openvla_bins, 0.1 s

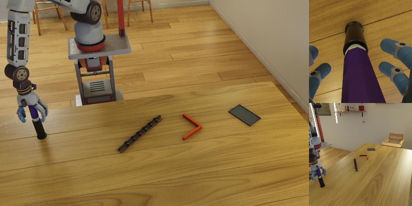R -564 68 1454, 9 79 61, 99 -4 -9, 84, tips 12 -65 143, 18 35 147, -18 35 147, -18 -53 146. Base. Camera 1125, 1 -76 -64

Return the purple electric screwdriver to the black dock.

128 128 128 128 128 128 71 130 145 128 128 115 124 128 115 124 128 146 124 128 128 128
